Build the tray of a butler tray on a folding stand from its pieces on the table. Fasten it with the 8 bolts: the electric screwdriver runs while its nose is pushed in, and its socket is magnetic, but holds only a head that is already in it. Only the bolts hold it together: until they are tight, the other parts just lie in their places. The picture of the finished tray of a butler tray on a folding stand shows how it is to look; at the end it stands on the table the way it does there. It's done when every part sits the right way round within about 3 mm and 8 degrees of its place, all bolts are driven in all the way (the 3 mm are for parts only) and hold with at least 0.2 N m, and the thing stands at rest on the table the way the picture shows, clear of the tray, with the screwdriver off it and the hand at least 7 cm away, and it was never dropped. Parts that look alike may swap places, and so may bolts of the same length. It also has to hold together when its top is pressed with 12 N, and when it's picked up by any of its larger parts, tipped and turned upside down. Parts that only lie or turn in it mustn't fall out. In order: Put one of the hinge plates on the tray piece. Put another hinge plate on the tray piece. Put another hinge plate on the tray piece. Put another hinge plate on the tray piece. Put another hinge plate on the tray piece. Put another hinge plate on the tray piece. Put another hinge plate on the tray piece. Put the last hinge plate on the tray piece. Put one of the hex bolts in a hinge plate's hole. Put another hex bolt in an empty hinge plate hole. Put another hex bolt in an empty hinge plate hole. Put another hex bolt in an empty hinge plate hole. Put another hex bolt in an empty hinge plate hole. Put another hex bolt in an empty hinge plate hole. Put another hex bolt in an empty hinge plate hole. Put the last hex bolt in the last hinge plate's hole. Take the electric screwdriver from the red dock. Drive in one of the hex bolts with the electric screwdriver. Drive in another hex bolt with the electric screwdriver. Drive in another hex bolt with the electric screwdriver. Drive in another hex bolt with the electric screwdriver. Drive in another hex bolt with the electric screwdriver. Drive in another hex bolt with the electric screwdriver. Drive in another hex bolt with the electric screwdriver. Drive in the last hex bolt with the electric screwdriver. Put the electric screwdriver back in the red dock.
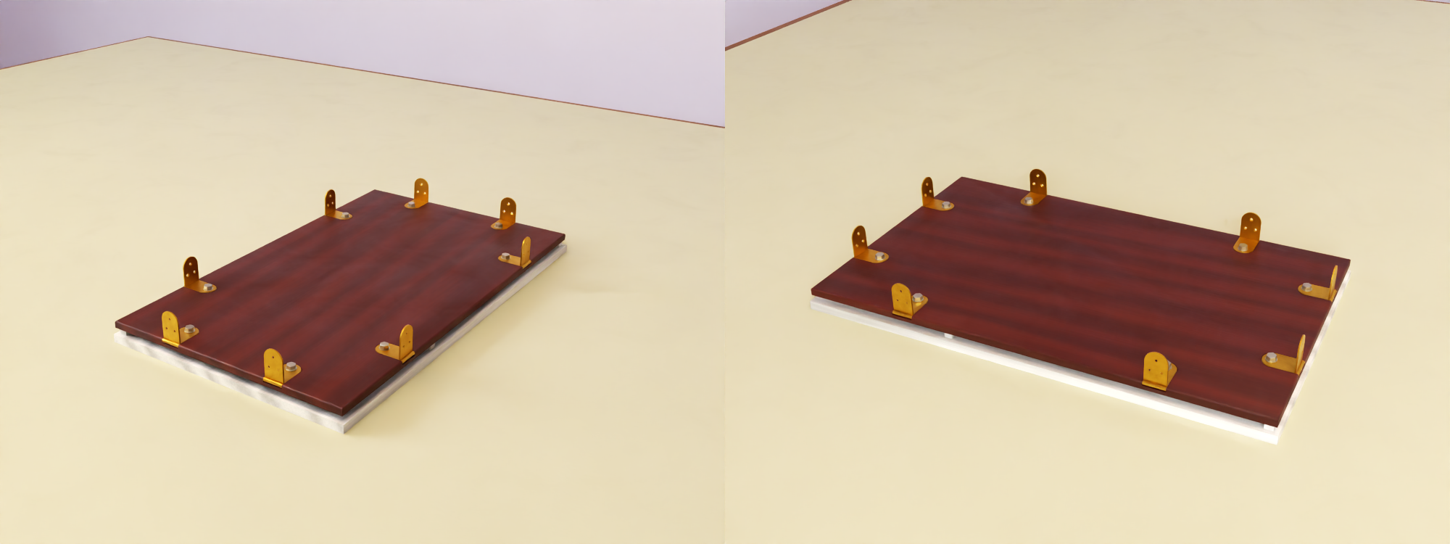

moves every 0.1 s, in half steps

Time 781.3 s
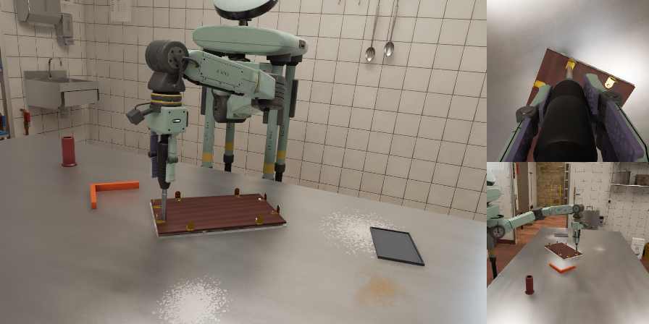C517 R463570440500600498434502575033e521529507

R500506500
R498508501
hold
R498508501
R498510501
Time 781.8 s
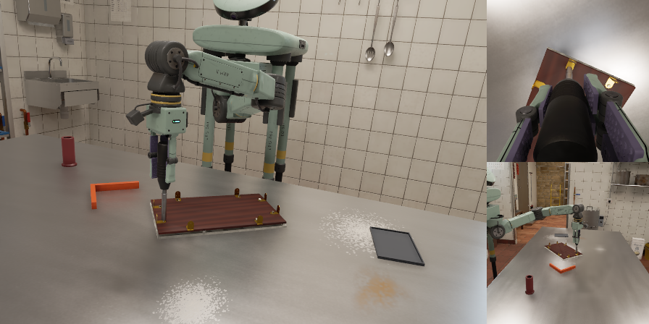C517 R463571440500600497434502575033e521529507

R498512501
R500512500
R500512500
R500512500
R500512500
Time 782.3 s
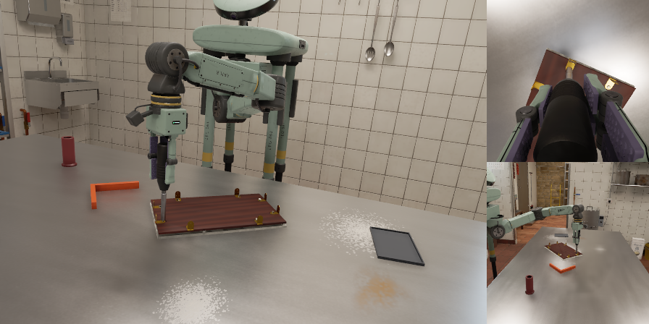C517 R462571440500600497434502575033e522530507

R500514500
hold
hold
R502514499
hold
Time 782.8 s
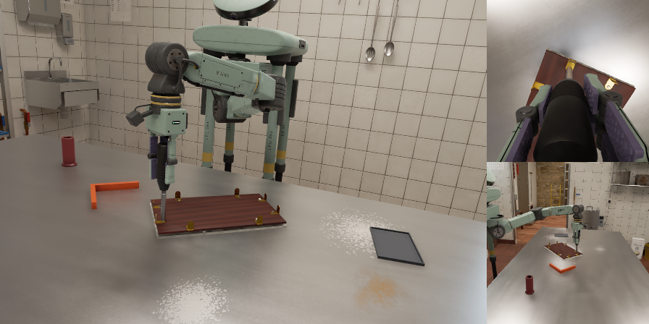C517 R462571440500600497434502575033e522530507

hold
hold
hold
hold
hold
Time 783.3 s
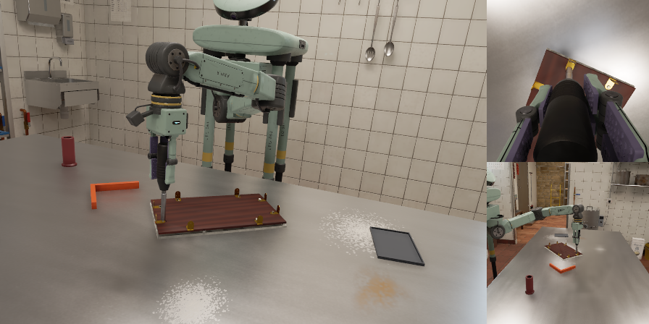C517 R462571440500600497434502575033e522530507

hold
hold
hold
hold
hold
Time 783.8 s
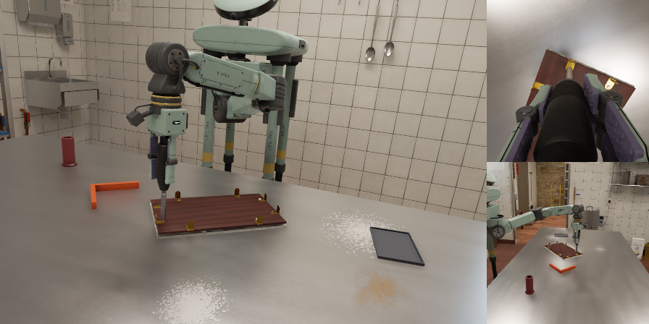C517 R462571440500600497434502575033e522530507

hold
hold
hold
hold
hold
